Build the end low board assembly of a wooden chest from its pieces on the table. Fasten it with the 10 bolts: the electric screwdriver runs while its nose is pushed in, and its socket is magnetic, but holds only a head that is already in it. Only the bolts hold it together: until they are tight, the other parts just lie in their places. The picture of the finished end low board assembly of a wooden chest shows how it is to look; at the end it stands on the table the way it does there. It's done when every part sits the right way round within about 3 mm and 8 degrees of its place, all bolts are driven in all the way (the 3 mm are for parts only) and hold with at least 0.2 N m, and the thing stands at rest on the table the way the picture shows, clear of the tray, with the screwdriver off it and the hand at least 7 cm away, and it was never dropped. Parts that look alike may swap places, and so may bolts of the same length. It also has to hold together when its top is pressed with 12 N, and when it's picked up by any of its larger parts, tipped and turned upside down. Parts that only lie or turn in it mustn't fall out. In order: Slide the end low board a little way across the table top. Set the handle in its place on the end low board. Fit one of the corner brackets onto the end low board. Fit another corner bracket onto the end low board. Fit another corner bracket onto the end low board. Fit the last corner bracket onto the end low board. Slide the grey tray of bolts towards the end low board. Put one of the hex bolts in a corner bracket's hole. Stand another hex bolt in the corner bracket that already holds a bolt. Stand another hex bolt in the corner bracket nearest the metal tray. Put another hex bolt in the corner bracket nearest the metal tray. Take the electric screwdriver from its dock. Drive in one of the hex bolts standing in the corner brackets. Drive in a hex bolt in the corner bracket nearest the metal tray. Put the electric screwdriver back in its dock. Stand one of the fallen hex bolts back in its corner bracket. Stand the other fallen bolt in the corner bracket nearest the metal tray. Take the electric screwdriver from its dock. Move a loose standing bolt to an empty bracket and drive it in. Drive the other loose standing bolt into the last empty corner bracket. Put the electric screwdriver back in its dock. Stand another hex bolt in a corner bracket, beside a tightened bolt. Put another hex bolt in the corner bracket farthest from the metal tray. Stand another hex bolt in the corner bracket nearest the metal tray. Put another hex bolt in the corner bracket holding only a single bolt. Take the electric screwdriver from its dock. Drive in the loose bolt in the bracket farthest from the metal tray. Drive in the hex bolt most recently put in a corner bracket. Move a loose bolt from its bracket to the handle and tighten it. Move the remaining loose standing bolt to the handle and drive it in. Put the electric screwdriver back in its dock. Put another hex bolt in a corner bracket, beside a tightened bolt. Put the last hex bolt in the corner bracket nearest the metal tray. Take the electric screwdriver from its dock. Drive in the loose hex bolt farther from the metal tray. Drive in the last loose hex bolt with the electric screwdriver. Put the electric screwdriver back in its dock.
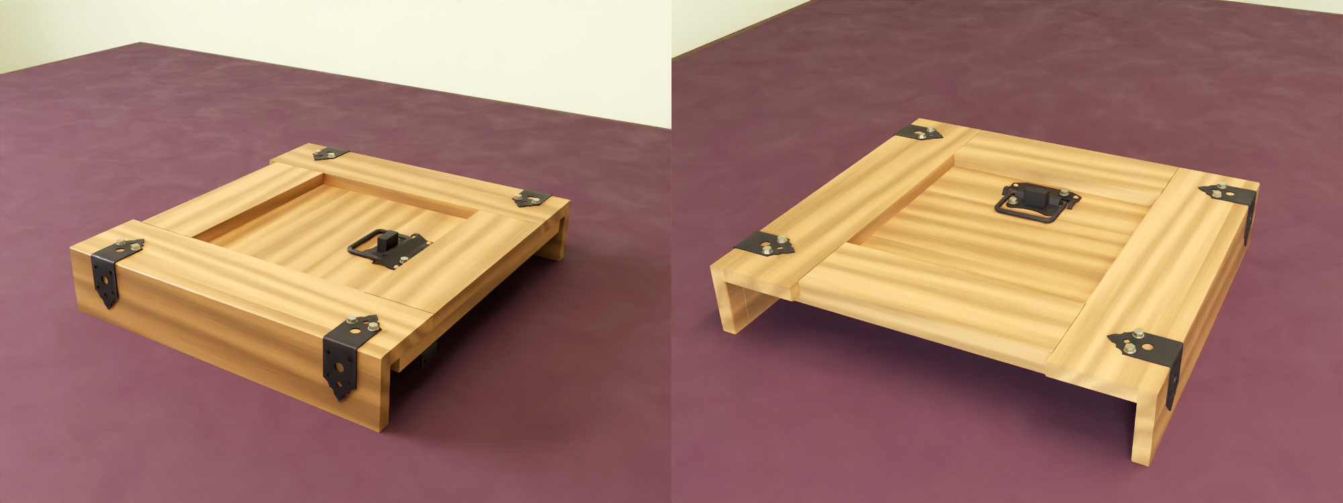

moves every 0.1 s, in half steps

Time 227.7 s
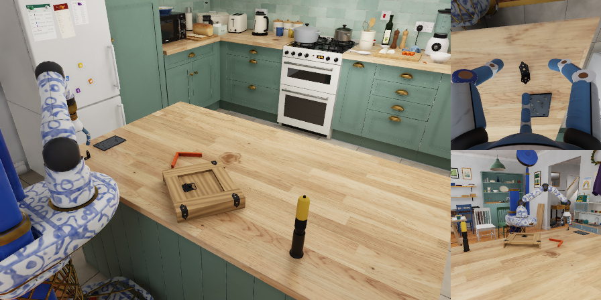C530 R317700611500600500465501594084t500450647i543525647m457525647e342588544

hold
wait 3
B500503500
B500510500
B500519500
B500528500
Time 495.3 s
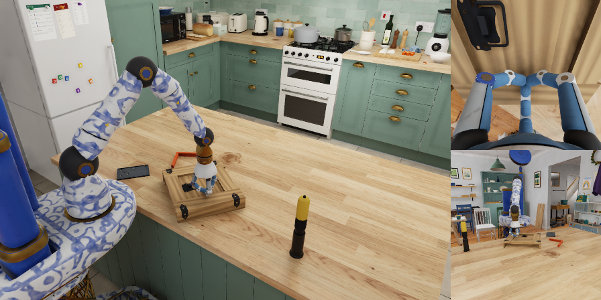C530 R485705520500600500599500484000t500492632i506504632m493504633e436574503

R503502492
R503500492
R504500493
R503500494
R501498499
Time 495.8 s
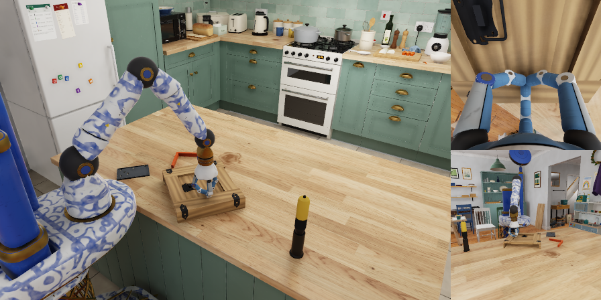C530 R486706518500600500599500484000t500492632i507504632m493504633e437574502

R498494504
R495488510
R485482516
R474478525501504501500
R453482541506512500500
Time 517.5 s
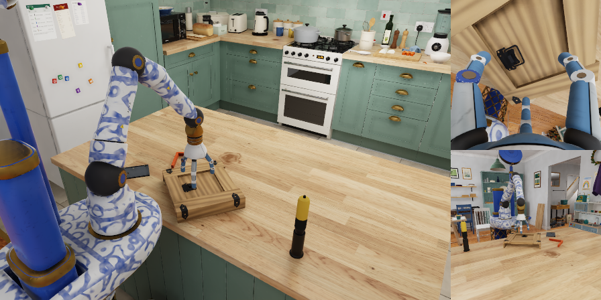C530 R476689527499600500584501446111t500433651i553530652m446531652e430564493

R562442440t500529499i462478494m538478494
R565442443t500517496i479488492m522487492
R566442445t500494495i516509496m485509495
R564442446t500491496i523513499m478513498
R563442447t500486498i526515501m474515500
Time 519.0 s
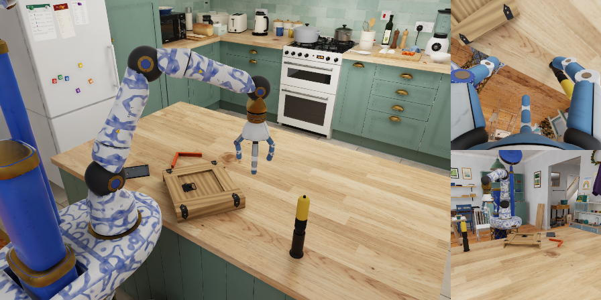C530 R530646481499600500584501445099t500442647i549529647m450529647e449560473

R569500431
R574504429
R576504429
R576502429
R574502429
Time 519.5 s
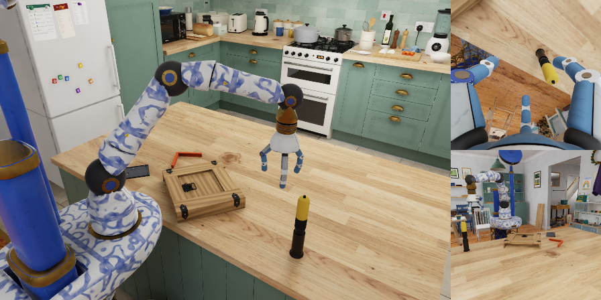C530 R550646462498600500584501446099t500442647i550529647m450529647e466570469

R569504433
R559504443
R544502456
R531500469
R513500485
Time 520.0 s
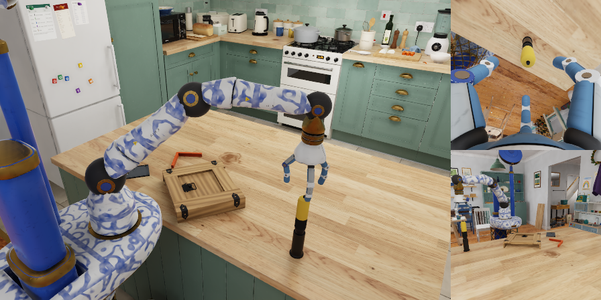C530 R564647448498600500584501445099t500442647i550529647m450529647e480581461

hold
hold
hold
hold
hold
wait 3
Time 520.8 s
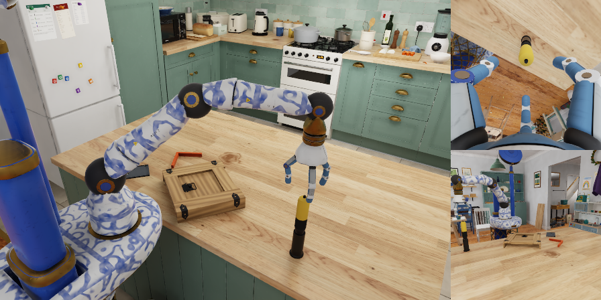C530 R564647448499600500584501445099t500442647i550529647m450529647e480581461

R503510503
R507530507
R507548510
R505556509
R503558506
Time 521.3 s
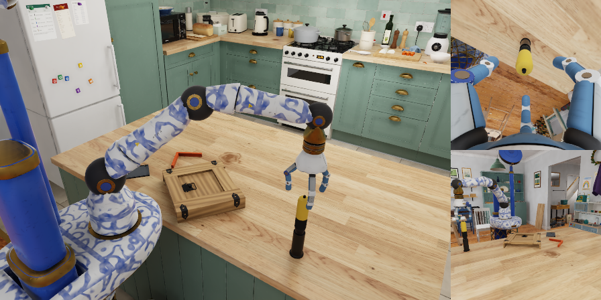C530 R565654449499600500584501445099t500442647i550529647m450529647e482584462

R500558503
R499558501
R500558500
R501550501e508516512
R500542500
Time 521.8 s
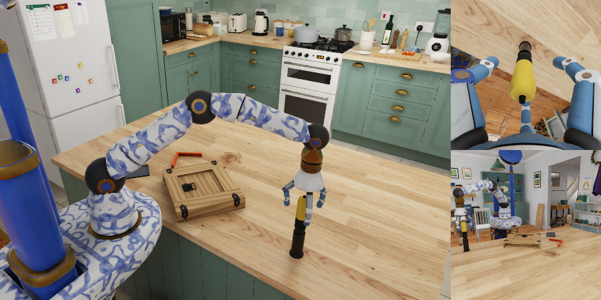C530 R565671450499600500584501445099t500442647i550529647m450529647e484588464

R500532500
R499526499
R499518499
R500508500
hold
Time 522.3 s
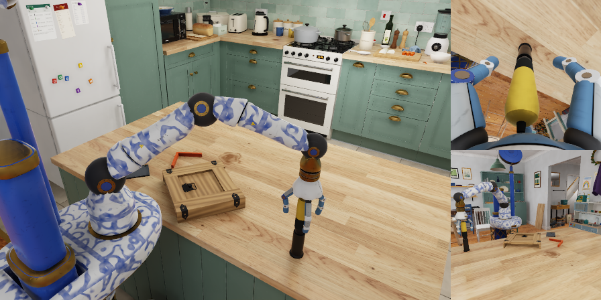C530 R565677450499600500584501446099t500442647i550529647m450529647e485590465

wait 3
R500502500
R500506500
R499508501
R500510500
R500510500
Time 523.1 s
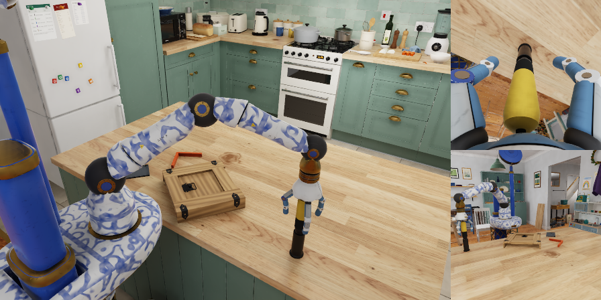C530 R565679450499600500584501445099t500442647i550529647m450529647e485590465

R500508500
R500508500
R500510500
R500510500
R500498500
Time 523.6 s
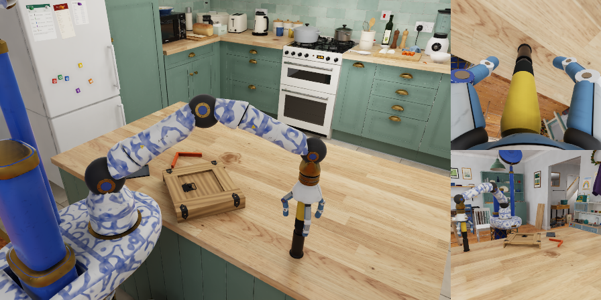C530 R565681450499600500584501445099t500442647i550529647m450529647e486591465

R500498500
hold
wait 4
Rt500505500i497498500m503498500
Rt500506500
Rt500505500
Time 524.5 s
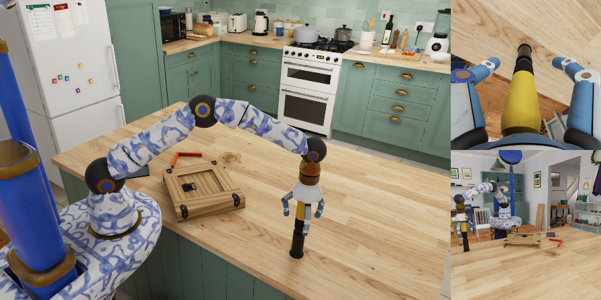C530 R565681450499600500584501445094t500446647i548528647m452528647e486591465

Ri497498500m504498500
Ri496498500
Rt500501500i496498500m504498500
Rt500503500i496497500m504498500
Rt500504500i496497500m504498500
Rt500504500i496497500m504498500
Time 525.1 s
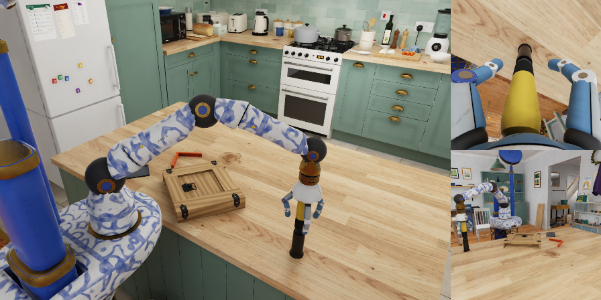C530 R565681450499600500584501445084t500449647i543525647m457525647e486591465

Rt500505500i496498500m504497500
Rt500505500i496498500m504497500
Rt500505500i496498500m504497500
Rt500505500i495497500m505497500
Rt500505500i495497500m505497500
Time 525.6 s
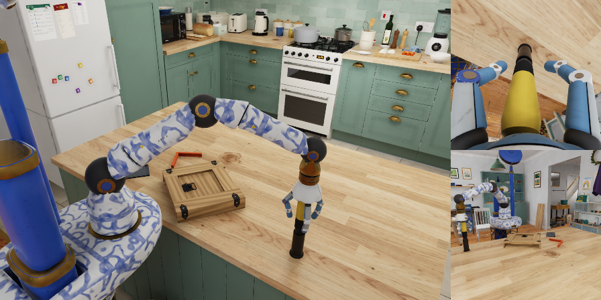C530 R565681450499600500584501445069t500457647i537521647m463521647e486591465

Rt500505500i495497500m505497500
Rt500506500i495497500m505497500
Rt500506500i495497500m505497500
Rt500506500i495497500m505497500
Rt500506500i495497500m505497500
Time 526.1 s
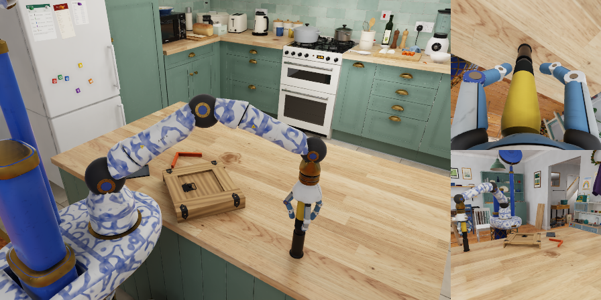C530 R565681450499600500584501445052t500466647i530517647m471517647e486591465

Rt500506500i495497500m505497500
Rt500506500i495497500m506497500
Rt500501500i495497500m506497500
Ri495497499m506497499
Rt500500499i495497499m506497499
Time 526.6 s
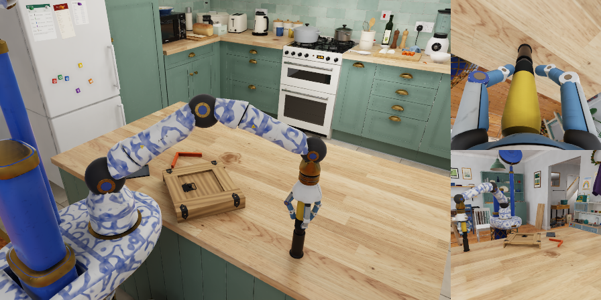C530 R565681450499600500584501445038t500470647i522513647m478513647e486591465

Ri495497500m505497500
Rm504497500
Rt500505498i496498498m504498498
Rt500518494i481489489m519489489
Rt500529486i468482476m532482476
Rt500533483i464479471m536479470
hold
Ri466479472
hold
Ri466478472
hold
Rm534478471
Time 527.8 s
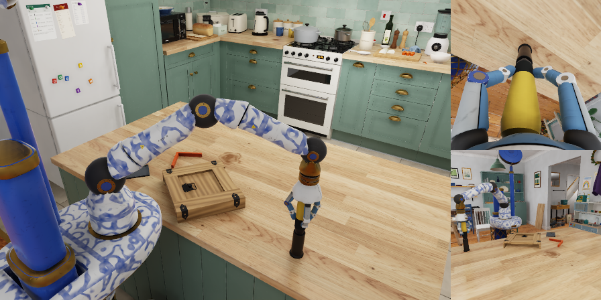C530 R565681450499600500584501445029t500472646i517511646m484511646e486591465

R500492500
R500474500
R500452500
R499434499
R499428499
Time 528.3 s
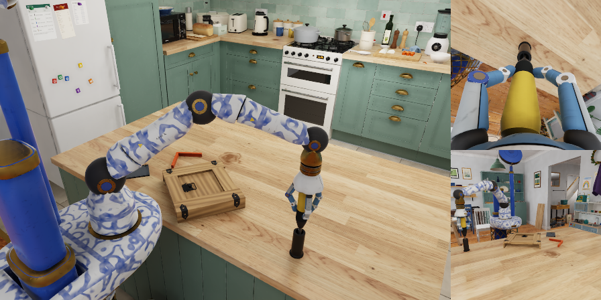C530 R565671450499600500584500445029t500472646i517511646m484511646e484588465

R500426500i466478472
R500428503
R500430500
R499434499
R499446499
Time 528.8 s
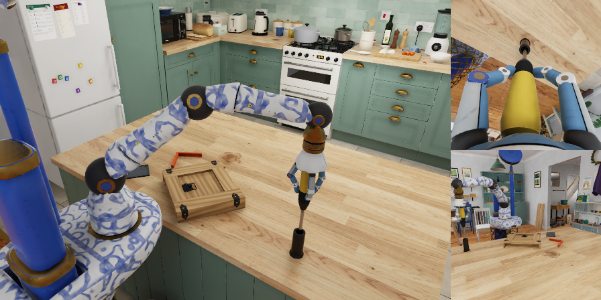C530 R565653450499600500584500445029t500472646i518511646m484511646e482583463

R500462500m533477471
R501480499
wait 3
R499496501
hold
hold
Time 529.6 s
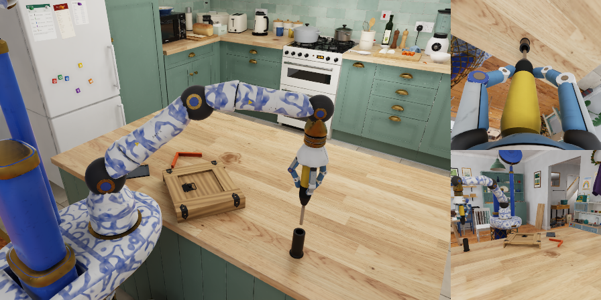C530 R566649450499600500584501445029t500472646i517511646m484511646e482583462

Ri467478472
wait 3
R495496507m533476471
R483498526
R468498551
R455498572
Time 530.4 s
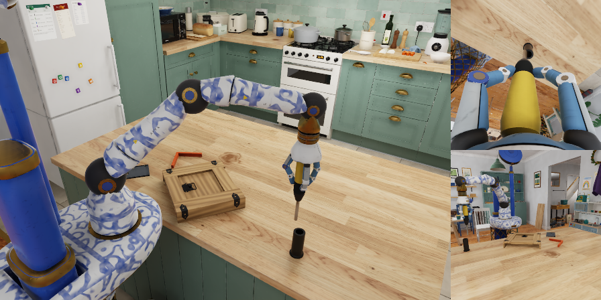C530 R561650457499600500584500445029t500472646i518511645m484510646e478580465

R447498584
R446496588
R446496588499500501500i467477472
R447496587
R448498586
